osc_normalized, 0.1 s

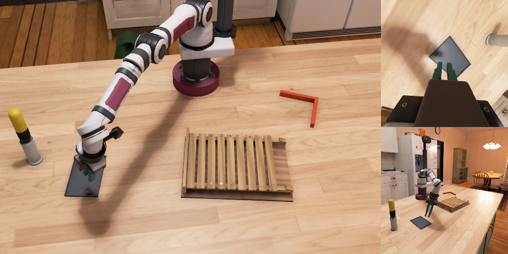R 430 -360 70, -22 -21 -95, -80 -52 30, 12. Camera 1131 -171 995, -67 9 -74, 13 99 0

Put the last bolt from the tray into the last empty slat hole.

[0.013, -0.006, -0.001, -0.012, -0.052, -0.088, 0.70]
